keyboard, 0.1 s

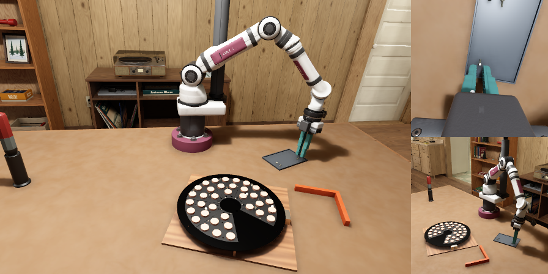R 389 492 858, -10 99 -7, -58 0 81, 10. Camera 520, 2 46 89, 100 -4 0

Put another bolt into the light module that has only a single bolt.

> f2
